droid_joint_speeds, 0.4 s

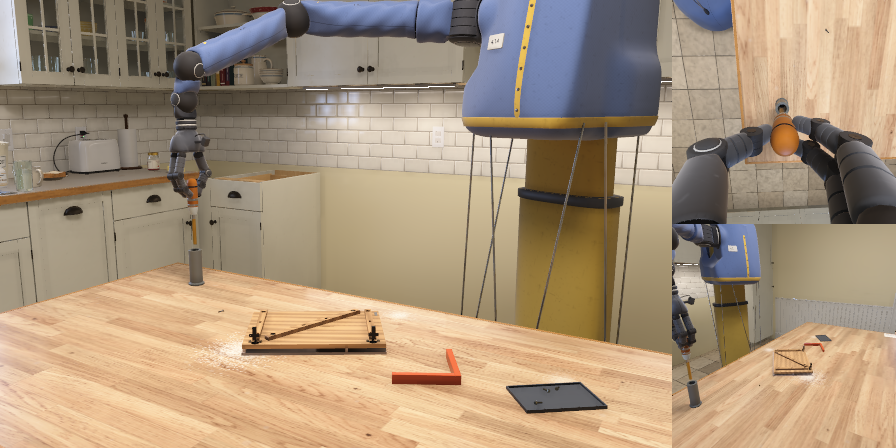R joints 98 47 -125 69 -62 19 94, 878 -553 283, 0 8 -100, 94 35 3, 17, tips 0 -24 175, 15 19 177, -15 12 176. Torso joints 936. Base. Camera 1483 1174 523, -53 -83 -19, -84 54 0

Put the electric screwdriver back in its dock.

[-0.12, -0.04, 0.02, -0.08, 0.07, -0.01, -0.02, 0.98, 0.000, 0.000, 0.000, 0.000, 0.000, 0.000, 0.000, 0.000, 0.000, 0.000, 0.000, 0.000, 0.000]
